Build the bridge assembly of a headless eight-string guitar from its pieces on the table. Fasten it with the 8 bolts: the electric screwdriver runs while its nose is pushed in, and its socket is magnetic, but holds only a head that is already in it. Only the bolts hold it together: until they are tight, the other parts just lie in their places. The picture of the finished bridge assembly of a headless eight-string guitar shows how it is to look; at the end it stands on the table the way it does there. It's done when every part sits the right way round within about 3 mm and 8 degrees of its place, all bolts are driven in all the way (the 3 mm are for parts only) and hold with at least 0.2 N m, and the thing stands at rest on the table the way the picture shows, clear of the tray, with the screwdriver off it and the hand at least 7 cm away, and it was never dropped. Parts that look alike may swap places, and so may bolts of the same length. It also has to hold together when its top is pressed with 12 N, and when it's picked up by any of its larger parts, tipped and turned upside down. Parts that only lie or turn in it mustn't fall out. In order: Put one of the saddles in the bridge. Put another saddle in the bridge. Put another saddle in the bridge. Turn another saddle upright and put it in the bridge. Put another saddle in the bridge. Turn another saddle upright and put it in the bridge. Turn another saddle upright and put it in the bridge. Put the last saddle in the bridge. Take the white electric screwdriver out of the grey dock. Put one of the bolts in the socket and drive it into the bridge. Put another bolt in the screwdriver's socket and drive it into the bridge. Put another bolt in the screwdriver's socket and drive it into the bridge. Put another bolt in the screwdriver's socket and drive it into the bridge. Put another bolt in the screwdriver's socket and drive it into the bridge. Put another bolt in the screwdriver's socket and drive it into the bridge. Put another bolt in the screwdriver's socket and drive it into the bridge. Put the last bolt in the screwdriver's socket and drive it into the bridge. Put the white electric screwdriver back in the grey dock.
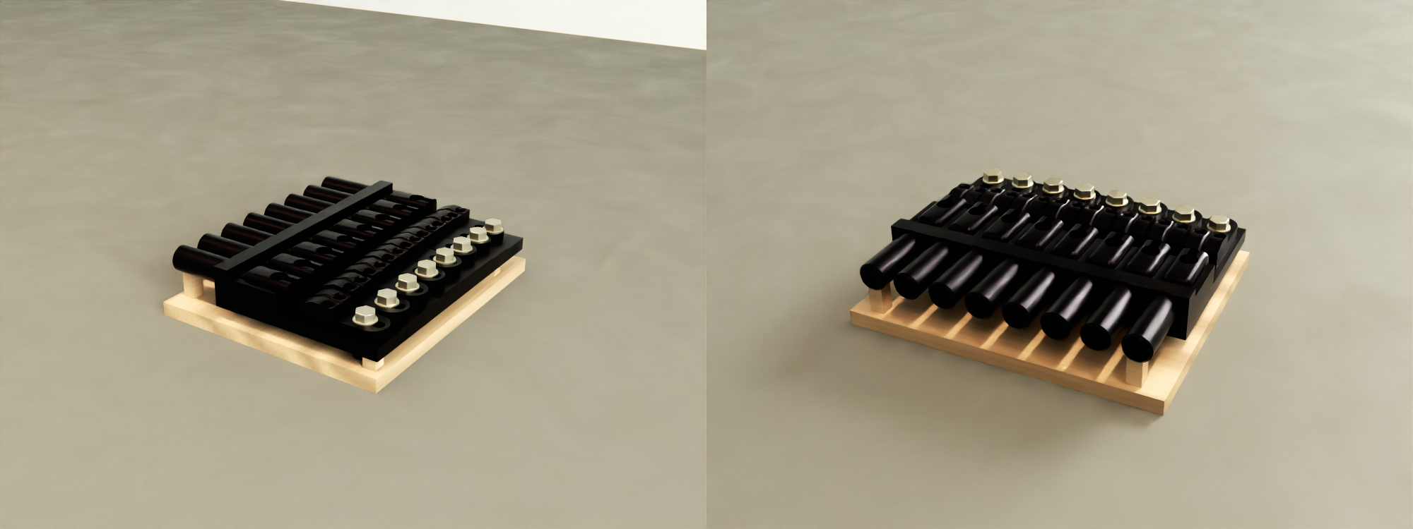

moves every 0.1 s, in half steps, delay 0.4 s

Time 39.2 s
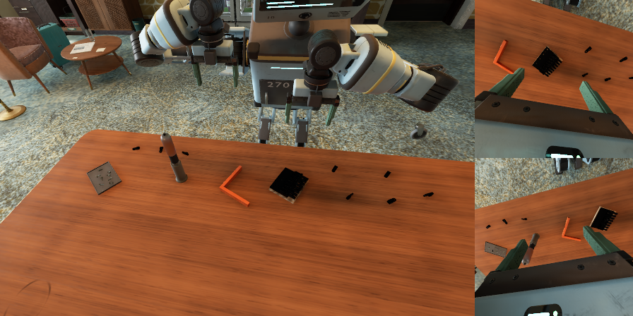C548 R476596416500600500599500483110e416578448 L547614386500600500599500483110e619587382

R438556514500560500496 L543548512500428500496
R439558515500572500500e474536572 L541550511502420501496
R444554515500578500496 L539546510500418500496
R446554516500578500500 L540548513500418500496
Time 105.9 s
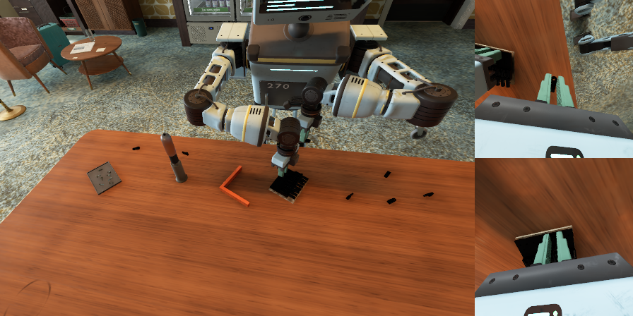C548 R533675384499600500561500579016e460611407 L556658413500600500561500579012e627599382

R431458518500510500500 L495500496
R411472523500520500500 L491502487
R398488526502530501500e410484552 L478504472
R396496527502538501500 L463508453
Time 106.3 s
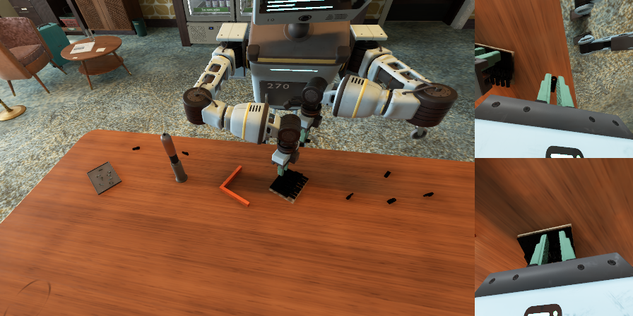C548 R531670385500600500562500579022e456607408 L556658413500600500561500579012e627599382

R397500528500544500500 L449512435
R397506530500548500500 L443514426
R397504528500548500500 L440512422
R396504527502548501500 L438510421
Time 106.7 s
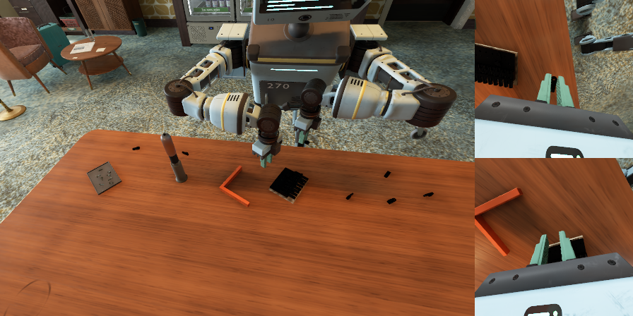C548 R512664390500600500574500567023e437604419 L553659409500600500561500579012e624599382

R397504528502546501500 L440514422
R397504528500546500500 L441520425
R396504527500548500500e451492592 L449524435
R396504527500548500500 L462526450e460510501
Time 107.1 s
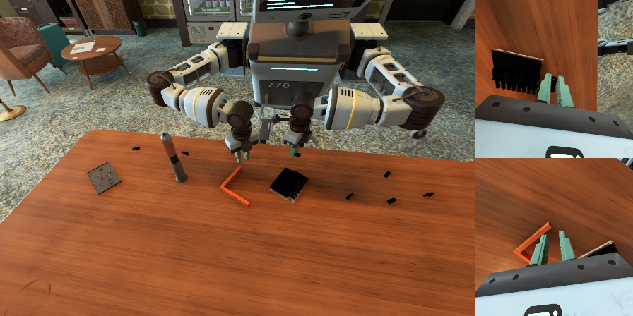C548 R489665396500600500593500537023e420604436 L541662393501600500561499579012e615602381

R397502528500546500500 L475528468
R397500528502546501500 L485524484
R396502527502548501500 L495524493
R398504526499548502500 L499516497
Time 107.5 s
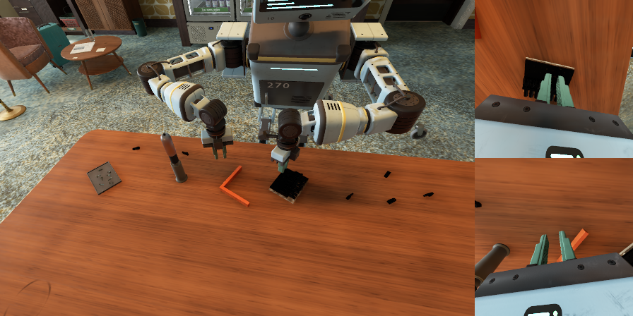C548 R467666401500600500600500502023e409603456 L530667378501600501561499579012e605605381

R398504526499548502500 L500510500
R398502526500546500500
R397502525500546500500
R397504525502548501500
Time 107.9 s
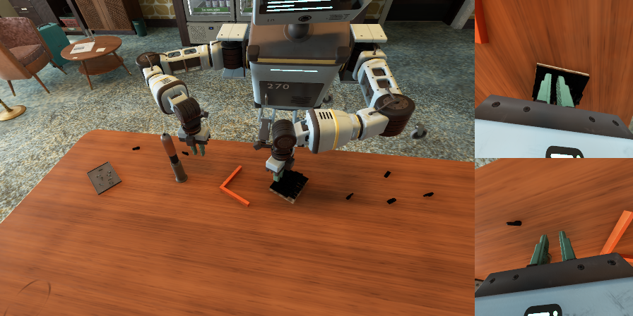C548 R445667407501600501595499467023e404603475 L527672375500600500561500579012e603607381

R397504528502548501500
R397504528500548500500
R396504527499546502500
R396504527499546502500
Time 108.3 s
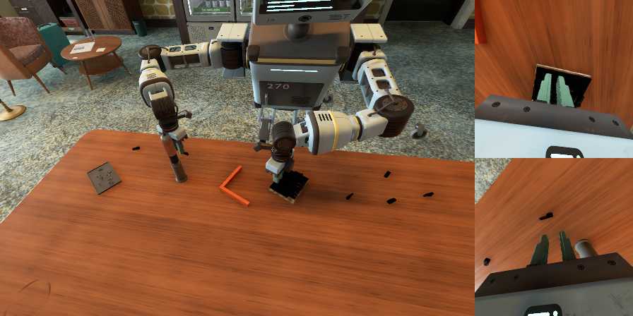C548 R422667413501600500577500437023e404602488 L527673375500600500561500579012e603607381

R398504526500546500500
R396504527500546500500
R396504527501538503500
R393504528501530503500
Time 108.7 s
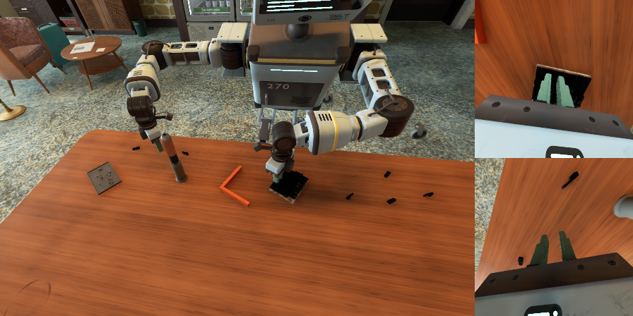C548 R400668418501600500551500414023e404601495 L527672375500600500561500579012e603607381

R398506526500520500500
R408510524500510500500
R431516518
R467524508
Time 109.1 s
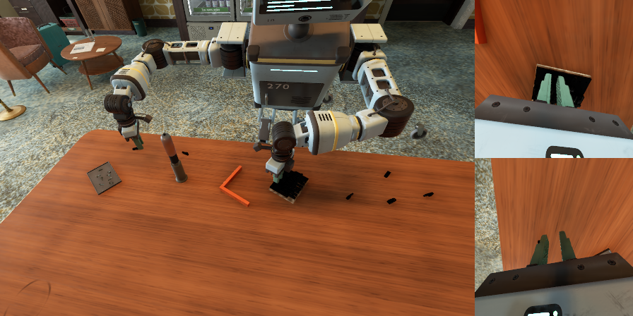C548 R378669424501600500522500402022e404601495 L527672375500600500561500579012e603607381

R493522501
hold
hold
R500500500
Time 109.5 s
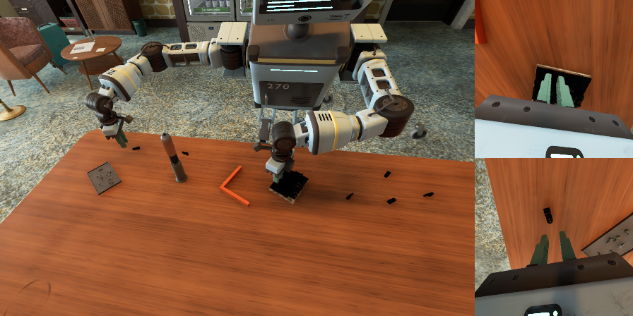C548 R360672429501600500514500401022e404603490 L527673375500600500561500579012e603607381

hold
hold
hold
hold
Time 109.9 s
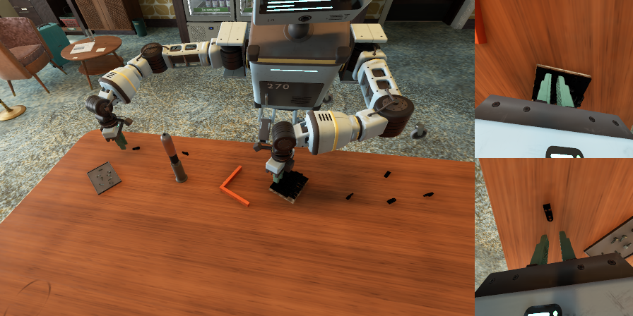C548 R360674429501600500515500401022e404603490 L527673375500600500561500579012e603607381

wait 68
R509504500
R519510502 L499502502
R528518507 L499504502
R532522507 L499508502
R527520504 L500508500
R516516503 L500508500
R508512502 L501506498
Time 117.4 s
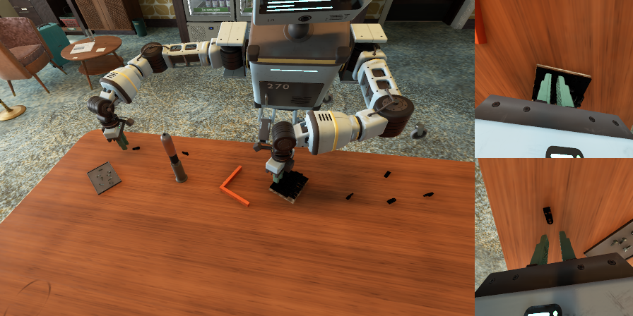C548 R363675429501600500515500401022e404603492 L527673375500600500561500579012e603607381

R504510502500502500500 L500504500
L500504500
hold
hold
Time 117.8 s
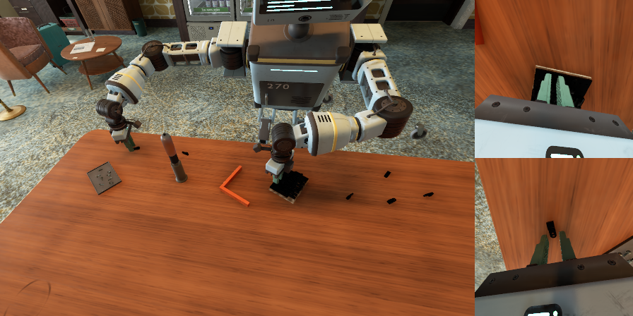C548 R367679430500600500515500401022e404602494 L527674375500600500561500579012e603608381

hold
hold
hold
hold
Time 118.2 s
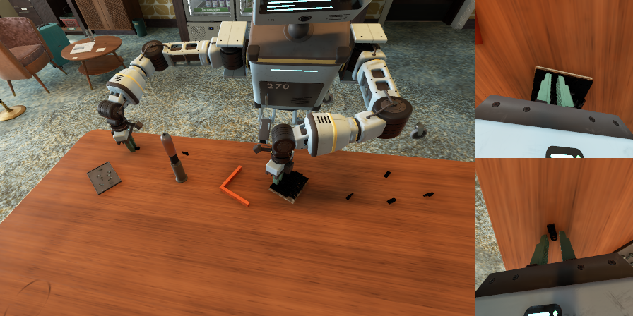C548 R368680430500600500514500401022e404602494 L527675375500600500561500579012e603609381

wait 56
R500500500500500500496 L500500500500500500504
hold
R500500500500500500496
hold
R500500500500500500496
hold
R500500500500500500497
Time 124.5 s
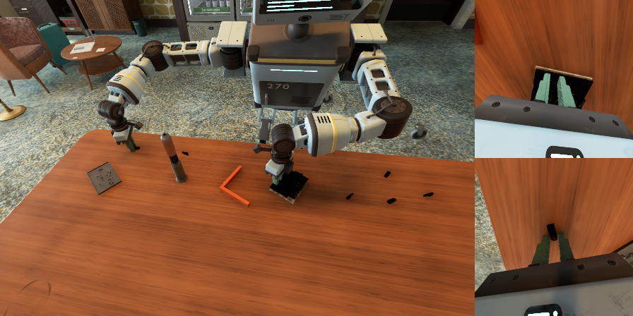C548 R368680430500600500514500401015e404602494 L527675375500600500561500579016e603609381

hold
R500498500500500500497 L500496500
R500490500 L500484500
R504476497 L510470498500496500504
R511456496 L529456490500488500500
R528444493 L554456484500476500500
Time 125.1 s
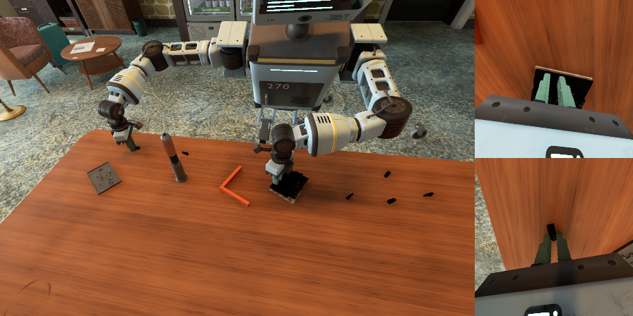C548 R368680430501600500514500401012e404602494 L527675375500600500561500579016e603608381

R558442486500504500500 L578468478500458500500
R581454479500508500500 L591484473500446500500
R595472477500510500500 L595494468500442500500
R601488475501514498500 L594500468500442500500
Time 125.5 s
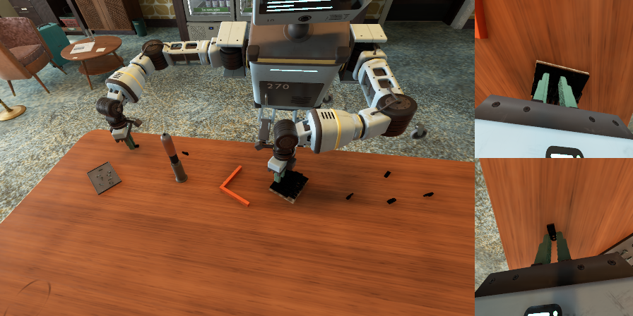C548 R369674429500600500514500401012e404601497 L531668374500600500556500583020e610604381

R603496475501516498500 L594502470500442500500
R604500473501516498500 L596502471502442501500e583494522
R604500473500516500500 L596504471502442501500
R603500475500516500500 L594508472500442500500
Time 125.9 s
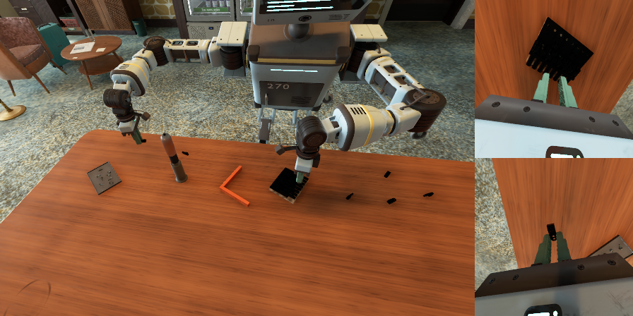C548 R387665425500600500508500400012e405599500 L550665368500600499520501598020e628603382

R603500476501516498500 L591518473500442500500
R603500476501516498500 L581530475500450500500
R603502475500516500500 L561542480501468498500
R603502475500516500500 L538546485501484498500
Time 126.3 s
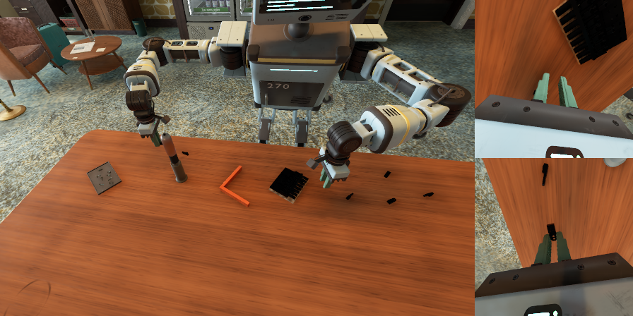C548 R410665420500600500496500400012e404600495 L571665362499600500477500597020e646603388

R602500474500516500500e502512432 L520540492
R603500475500516500500 L508532497
R602500474498516499500e509512418 L501522498
R603502476501516498500 L499518502500500500500e501510498
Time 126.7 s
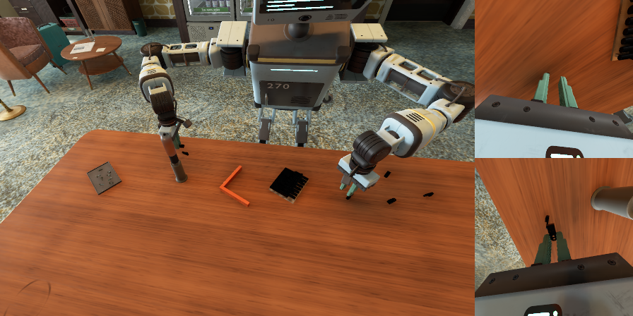C548 R432665415500600501484501401012e404604484 L586672357500600500448500586020e654607393

R601494475500516500500 L499508502
R602496474500516500500 L499502497
R603502475501516498500
R604500473500516500500
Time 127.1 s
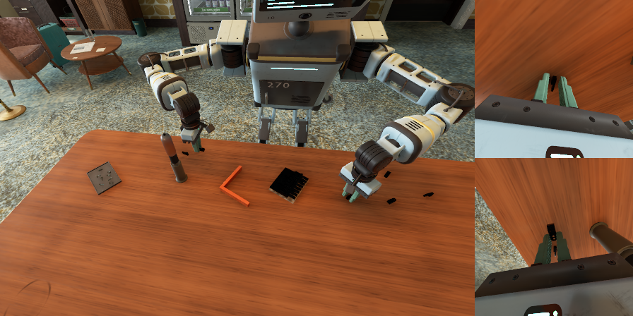C548 R454666410500600501472500404012e406606467 L588679357500600501447500585020e654610393

R603500475498516499500
R603500475498516499500
R603500475500516500500
R602500474500516500500
